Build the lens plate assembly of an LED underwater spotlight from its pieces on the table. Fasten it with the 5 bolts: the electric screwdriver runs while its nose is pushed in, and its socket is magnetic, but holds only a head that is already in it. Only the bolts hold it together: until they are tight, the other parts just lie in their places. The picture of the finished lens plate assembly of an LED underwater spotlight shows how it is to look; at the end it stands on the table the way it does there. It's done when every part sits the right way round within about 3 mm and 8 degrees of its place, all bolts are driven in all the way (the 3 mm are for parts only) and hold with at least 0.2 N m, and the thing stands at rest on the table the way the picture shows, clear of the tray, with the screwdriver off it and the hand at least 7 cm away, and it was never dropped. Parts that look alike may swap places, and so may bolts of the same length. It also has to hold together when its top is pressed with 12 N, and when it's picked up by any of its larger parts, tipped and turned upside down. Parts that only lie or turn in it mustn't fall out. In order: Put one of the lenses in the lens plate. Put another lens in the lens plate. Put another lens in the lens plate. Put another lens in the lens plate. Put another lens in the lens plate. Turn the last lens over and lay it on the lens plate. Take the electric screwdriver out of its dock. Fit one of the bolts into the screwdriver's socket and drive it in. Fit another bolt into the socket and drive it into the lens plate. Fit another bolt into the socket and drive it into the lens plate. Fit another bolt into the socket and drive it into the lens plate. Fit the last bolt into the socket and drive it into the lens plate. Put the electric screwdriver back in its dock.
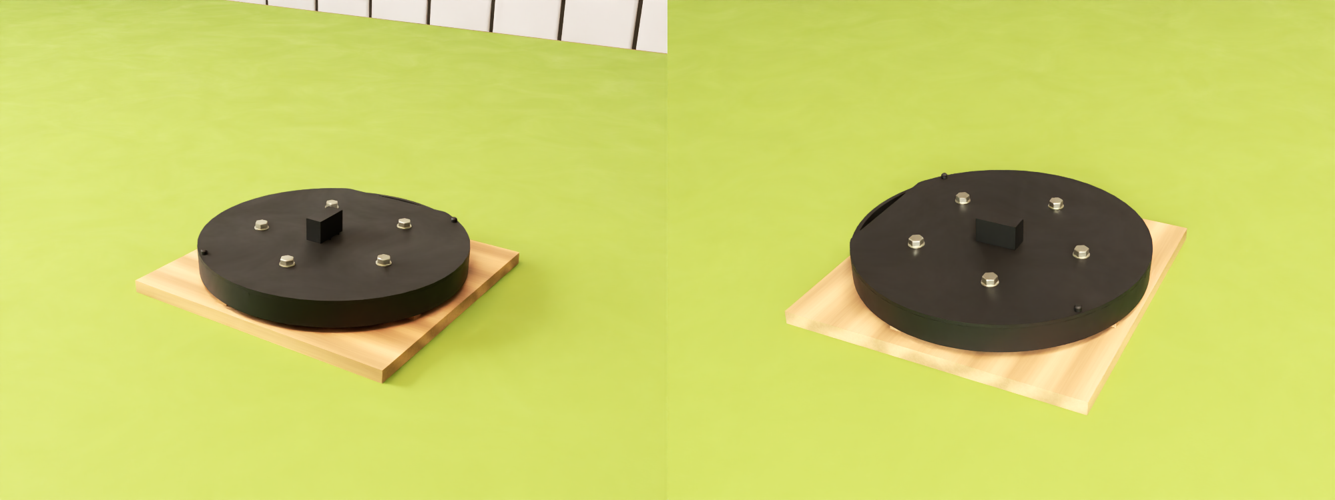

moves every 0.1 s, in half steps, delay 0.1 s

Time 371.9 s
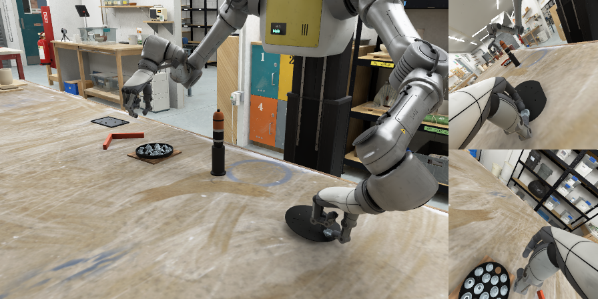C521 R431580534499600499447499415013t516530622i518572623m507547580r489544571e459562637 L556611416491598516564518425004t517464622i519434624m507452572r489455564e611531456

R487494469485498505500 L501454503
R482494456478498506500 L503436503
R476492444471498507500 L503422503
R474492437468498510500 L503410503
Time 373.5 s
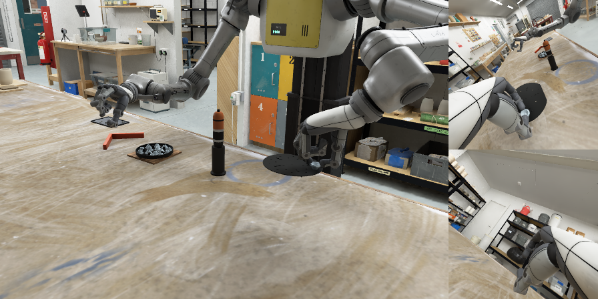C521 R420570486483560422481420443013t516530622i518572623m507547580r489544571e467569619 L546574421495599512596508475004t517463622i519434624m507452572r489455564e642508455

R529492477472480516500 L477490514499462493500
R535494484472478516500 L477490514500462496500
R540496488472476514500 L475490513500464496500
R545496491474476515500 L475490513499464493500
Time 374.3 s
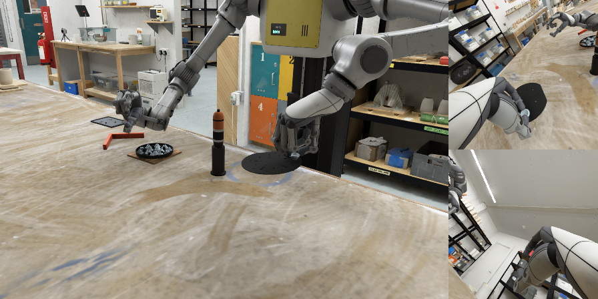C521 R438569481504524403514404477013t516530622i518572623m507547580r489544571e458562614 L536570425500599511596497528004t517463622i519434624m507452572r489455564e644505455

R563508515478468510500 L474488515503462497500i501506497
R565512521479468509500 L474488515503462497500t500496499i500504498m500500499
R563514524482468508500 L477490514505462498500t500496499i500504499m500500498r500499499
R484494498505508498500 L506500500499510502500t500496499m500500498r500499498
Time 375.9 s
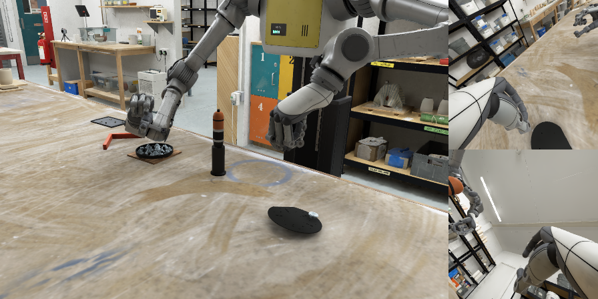C521 R447570482515515402521403488013t516530622i518572623m507547580r489544571e457561611 L533569427499599513590495543000t519455621i520443623m507451568r489453560e642508455

Lt500495498
Lt500495498
Lt500495498
Lt500495498
Lt500495498
Lt500495498
Lt500495498
Lt500495498
Lt500495498
Lt500495498
Lt500495498
Lt500495498
Lt500495498
Lt500495498
Lt500495498
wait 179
L501498503t500495499
L507502505498500499500t500499499i500501499m500501502r500501502
L511510509497502501500t498508500i498492500m500501507r500502506
L522520516494504504500t497516501i497484501m500501508r500501507
L531528519493504506500t497516501i498484501r500501506
L541538526491506507500r500501505
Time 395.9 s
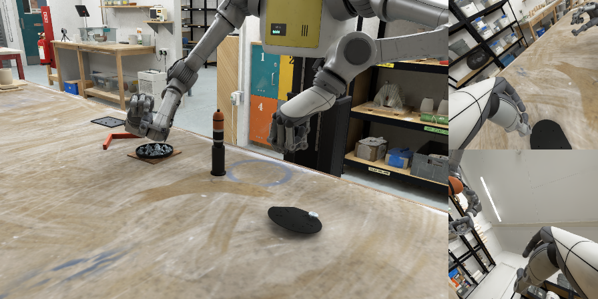C521 R447570482515515402521403488013t516530622i518572623m507547580r489544571e457561611 L536572429498599510591498541007t517465622i518432623m507453575r489455567e647509457

L550550532490508509500m499500505r500502504
L556558537489508511500
L559560535487508510500
L556560537487508510500m500500501
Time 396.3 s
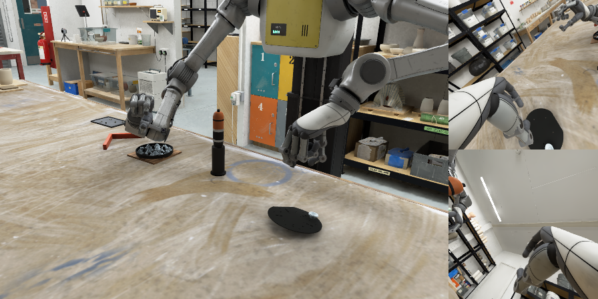C521 R447569482515515402522403488013t516530622i518572623m507547580r489544571e457561611 L546583435492600503593507536017t516472622i518425624m506453580r489457571e659514465

L553556535489508511500
L548552531490508509500
L542546524491508507500
L530544517493506506500
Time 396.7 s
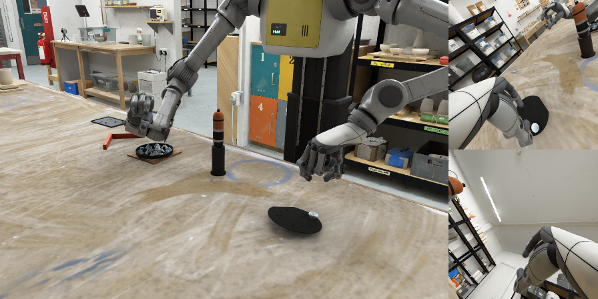C521 R447569482515515402522403488013t516530622i518572623m507547580r489544571e457561610 L556594441485599496594515530017t516473622i518425624m506453580r489457571e668520475

L518542510496504505500
L504536502
L493528495
L490518492
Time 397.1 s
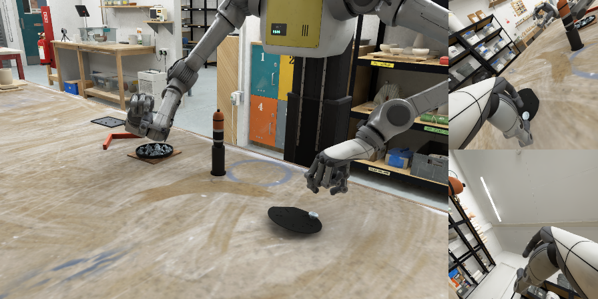C521 R447569482515515402522403488013t516530622i518572623m507547580r489544571e457561610 L559603442482598494594519527017t516473622i518425624m506453580r489457571e668525478

L492512494
L496506500
hold
hold
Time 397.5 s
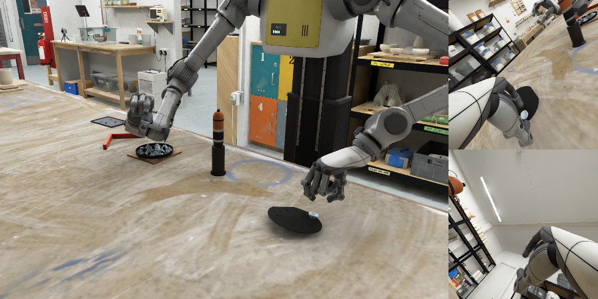C521 R447570482515515402521403488013t516530622i518572623m507547580r489544571e457561610 L558605440482598494594519527017t516473622i518425624m506453580r489457571e667527478

hold
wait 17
L500498500
L497502497
L494506493
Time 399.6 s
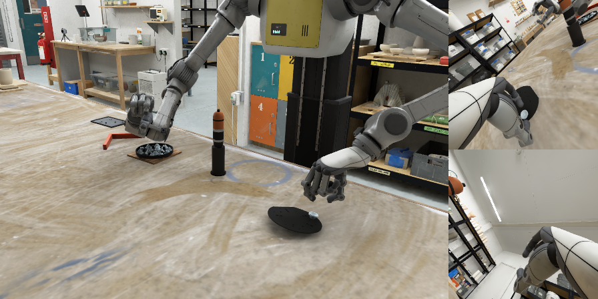C521 R447569482515515402522403488013t516530622i518572623m507547580r489544571e457561610 L558606440482598494594519527017t516473622i518425624m506453580r489457571e666527477

L490510492498500499500
L488512488
L486514486
L486512486
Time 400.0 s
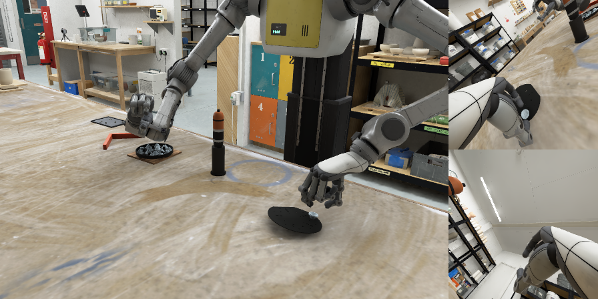C521 R447569482515515402521403488013t516530622i518572623m507547580r489544571e457561610 L555609437483598493595518527017t516473622i518425624m506453580r489457571e663529476

L488512488
L488510493
L494510498
L498506499
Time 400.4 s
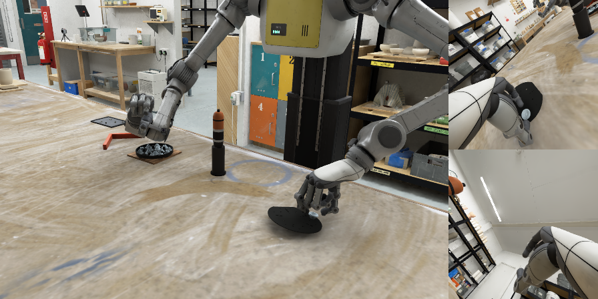C521 R447570482515515402521403488013t516530622i518572623m507547580r489544571e457561611 L553612435483598493595518527017t516473622i518425624m506453580r489457571e660531475

hold
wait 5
L498498504
L498498506
hold
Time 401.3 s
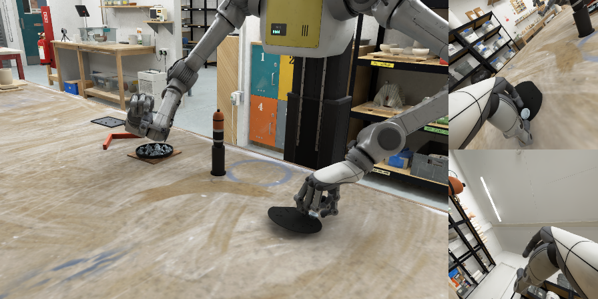C521 R447570482515515402521403488013t516530622i518572623m507547580r489544571e457561610 L553612435483598493595519527017t516473622i518425624m506453580r489457571e660532475

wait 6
Lt500497500i500502500
Lt501495500i500505500
Lt501495500
Lt501495500i501505500
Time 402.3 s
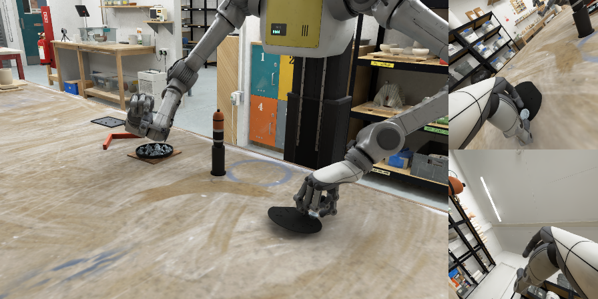C521 R447570482515515402521403488013t516530622i518572623m507547580r489544571e457561610 L553612435483598493595519527012t516469622i518428624m506453580r489457571e660532475

Lt501495500i501505500
Lt501495500i501505500
Lt501495500i500505500
Lt500498499i500502499
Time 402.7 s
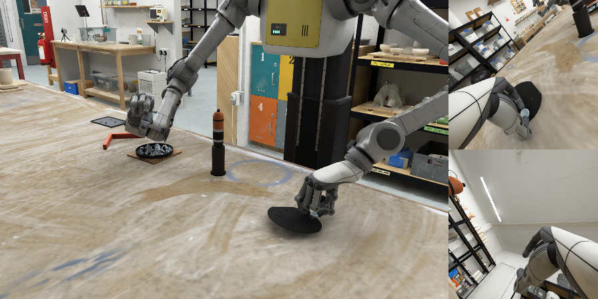C521 R447569482515515402521403488013t516530622i518572623m507547580r489544571e457561610 L553612435483598493595519527005t517464623i519433624m506453580r489457571e660532475

L501498503t500496498i500504497m500500498r500499498
Lt500496498m500500496r500500497
Lt501495498i501505498
Lt500495499m500500497r500500497
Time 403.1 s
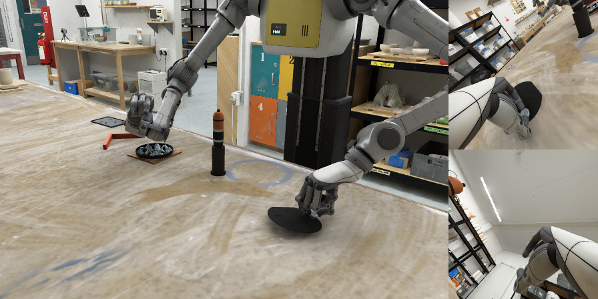C521 R447570482515515402521403488013t516530622i518572623m507547580r489544571e457561610 L553612435483598493595519527004t517464622i518434623m507453577r489457569e660532475

Lt500495499m500500497r500500497
Lt500495499m500500497
Lt500495499m500500497r500499498
Lt500495499r500499498
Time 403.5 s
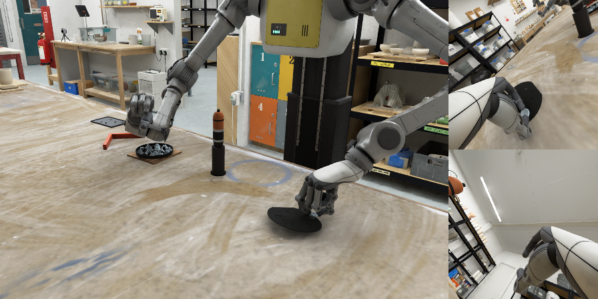C521 R447569482515515402521403488013t516530622i518572623m507547580r489544571e457561610 L553612435483598493595519527004t517463622i519433623m507453573r489456566e660532475

Lt500495499
Lr500499499
Lt500496498
Lt500496498
hold
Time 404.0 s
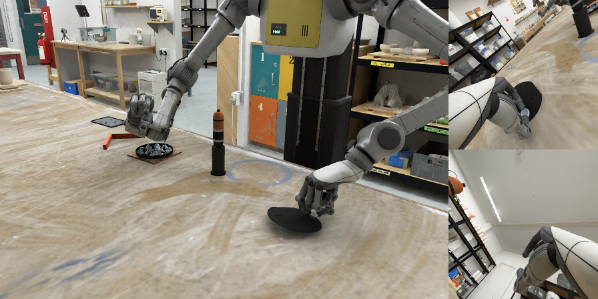C521 R447570482515515402521403488013t516530622i518572623m507547580r489544571e457561610 L553612435483598493595518527004t517464622i519434623m507453572r489455564e660532475

Lt500495499
Lt500495499i500504499
Lt500495499
Lt500495498
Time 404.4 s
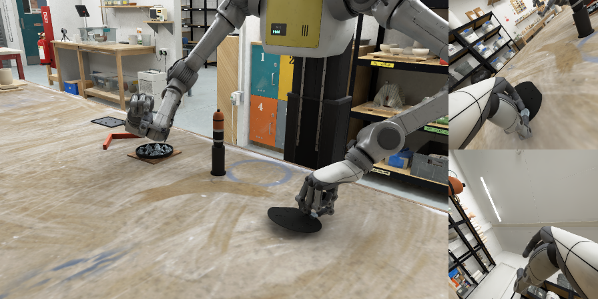C521 R447569482515515402521403488013t516530622i518572623m507547580r489544571e457561610 L553612435483598493595519527004t517463622i518433623m507453572r489455564e660532475

Lt500495498
Lt500495498
Lt500495498
Lt500495498
Lt500495498
Lt500495499
Lt500495499
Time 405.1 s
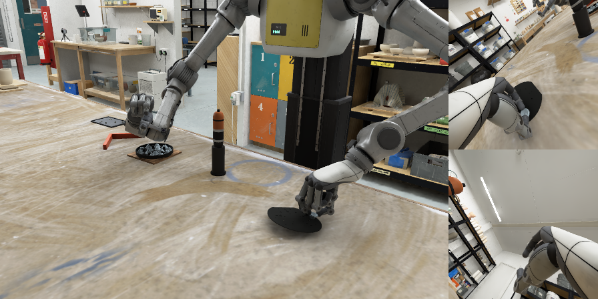C521 R447569482515515402521403488013t516530622i518572623m507547580r489544571e457561610 L553612435483598493595519527004t517463622i518434623m507453572r489455564e660532475

Lt500495498
Lt500495498
Lt500495498
Lt500495498
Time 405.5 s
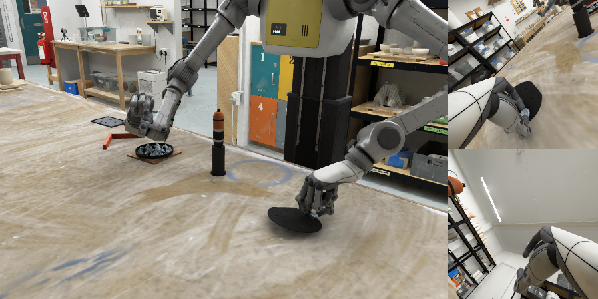C521 R447569482515515402521403488013t516530622i518572623m507547580r489544571e457561610 L553612435483598493595519527004t517463622i518433623m507453572r489455564e660532475

Lt500495498
Lt500495498
Lt500495498
Lt500495498
Lt500495498
Lt500495498
Lt500495498
Lt500495498
Lt500495498
Lt500495498
Lt500495498
Lt500495498
Lt499495498
Lt499495498
Lt499495498
Lt499495498
Lt499495498
Lt499495498
Lt499495498
Lt499495498
Lt499495498
Lt499495498
Lt499495498
Lt499495498
Lt499495498
Lt499495498
Lt499495498
R503498503500498500500 L499496502t499495498
R506500507497496501500 L498488504t499495498
R513502510495494502500 L500476504t499495498
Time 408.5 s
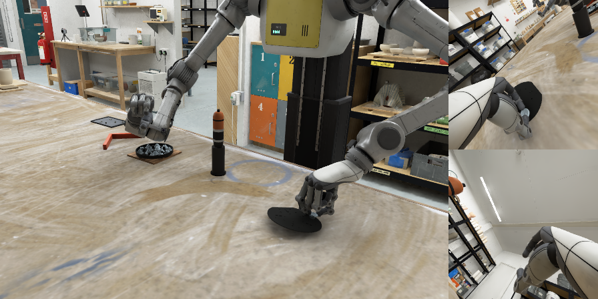C521 R447569483516515402522403488013t516530622i518572623m507547580r489544571e457561610 L553612435483598493595519527004t517463622i518434623m507453572r489455564e660532475

R522506514493488501500 L501460503501498498500t499495499
R532508518492484503500 L497452501501494498500t499496499
R541510521490480504500 L493462501504486495500t499496498i501505498
R546510524488476504500 L491474501506478492500t498496498
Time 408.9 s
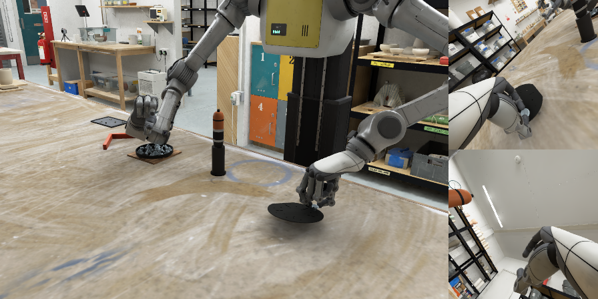C521 R453571485524511404524403495013t516530622i518572623m507547580r489544571e457561609 L553604435484598493594517530003t518463622i518433624m507453572r489455564e662528474

R546510524485474505500 L489482500506472490500t498496498
R544508519485476505500 L487484499506470490500t498496499
R544506514488478504500 L487484499506470490500t498496499
R498498504500500500500 L501502503498508504500t498496499
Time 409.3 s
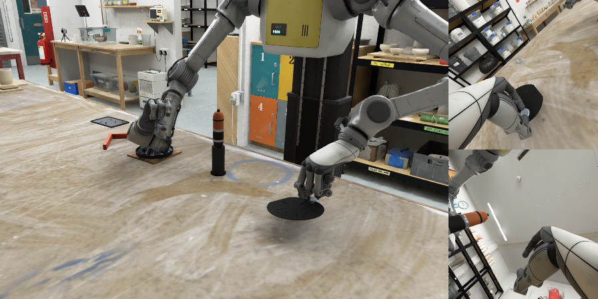C521 R460572489536505407527404505013t516530622i518572623m507547580r489544571e457560606 L551601434492600496587509549003t518463621i518433624m507453572r489455564e659534475

L507506505495520507500t498496499
Lt498496499
R501498503 Lt498496499
Lt498496499
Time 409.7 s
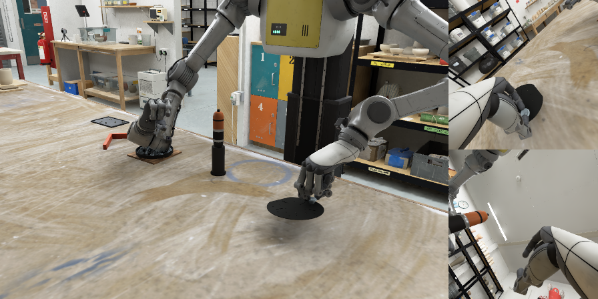C521 R460572489536505407527404505013t516530622i518572623m507547580r489544571e457561606 L551602434490599496589511544003t517463622i518433624m507453572r489455564e660532475

Lt498496499
Lt498496499
Lt498496499
Lt498496499
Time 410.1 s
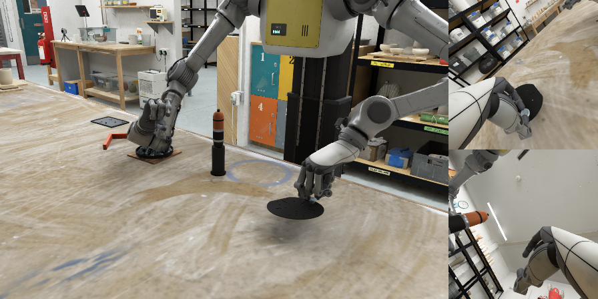C521 R460572489536505407527404505013t516530622i518572623m507547580r489544571e457561606 L551602435490599496589511544003t517463622i518433624m507453572r489455564e660532475

Lt498496499
Lt498496499
Lt498496499
Lt498496499
Lt498496499
Lt498496499i501505498
Lt498496499
Lt498496498
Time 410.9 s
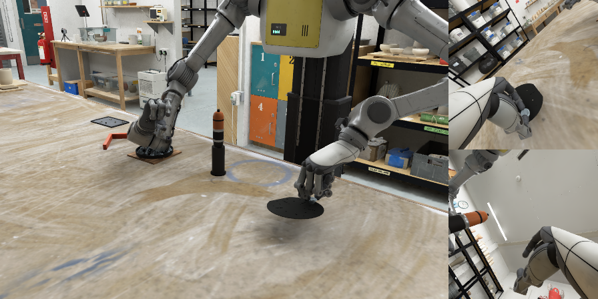C521 R460572489536505407527404505013t516530622i518572623m507547580r489544571e457561606 L551602435490599496589511544003t517463622i519434624m507453572r489455564e660532475

Lt498496498
Lt498496498
Lt498496499
Lt498496499
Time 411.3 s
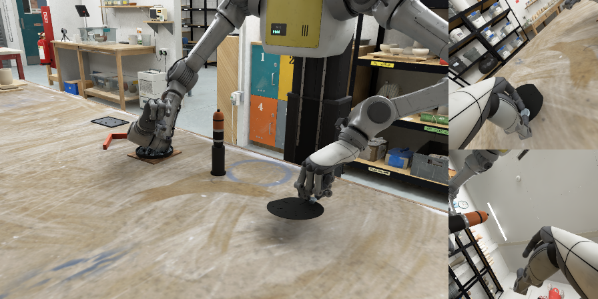C521 R460572489536505407527404505013t516530622i518572623m507547580r489544571e457561606 L551602435490599496589511544003t517463622i519434624m507453572r489455564e660532475

Lt498496499
Lt498496499
Lt498496499
Lt498496499
Lt498496499
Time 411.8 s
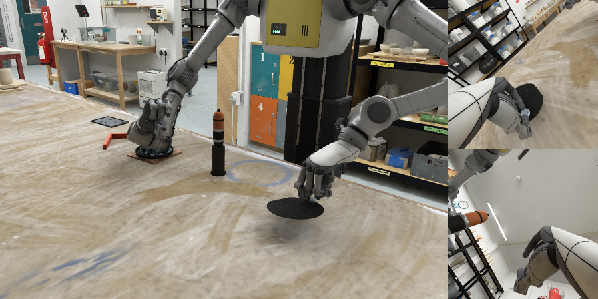C521 R460572489536505407527404505013t516530622i518572623m507547580r489544571e457561606 L551602435490599496589511544003t517463622i519434624m507453572r489455564e660532475

Lt498496499
Lt498496499
Lt498496499
Lt498496499
Lt498496499
Lt498496499
Lt498496499
Lt498496499
Lt498496499
